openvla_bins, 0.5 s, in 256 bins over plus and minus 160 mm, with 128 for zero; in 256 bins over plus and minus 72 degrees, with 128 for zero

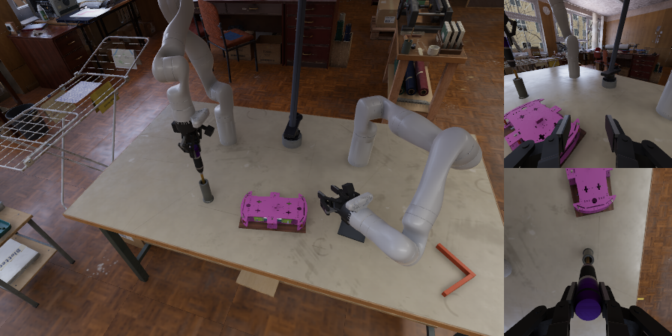R -210 -68 1055, 9 72 69, -32 68 -66, 31. L 270 88 1008, -41 -42 81, 90 -35 27, 50. Camera 1712, -8 -72 -69

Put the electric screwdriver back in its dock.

132 159 158 128 128 128 44 128 128 128 128 128 128 148
